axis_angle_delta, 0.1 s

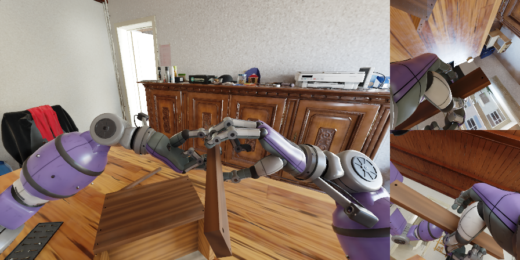R 397 114 443, -36 86 -37, -12 35 93, 58, tips 15 10 125, 24 84 125, 7 83 125, -10 40 66. L 464 154 436, 36 -86 36, -12 34 93, 30, tips 15 -23 124, 24 -68 125, 6 -69 125, -10 -43 56. Base. Head 28 21. Camera 170 43 588, 83 44 -36, 47 -88 0

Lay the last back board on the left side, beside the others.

right position: 0.1 -0.1 0.1; gripper: 5.9; thumb: 0.0 -0.1 0.0; index: 0.0 0.0 0.0; middle: 0.0 0.0 0.0; ring: 0.0 0.0 0.0
left position: 0.0 0.0 0.0; rotation: -0.30 0.86 0.40 0.1; gripper: 1.6; thumb: 0.5 -3.7 -1.5; index: -0.2 2.0 -0.7; middle: 0.0 1.9 -0.7; ring: 0.0 0.1 0.1
base: 0.0 0.0 0.0
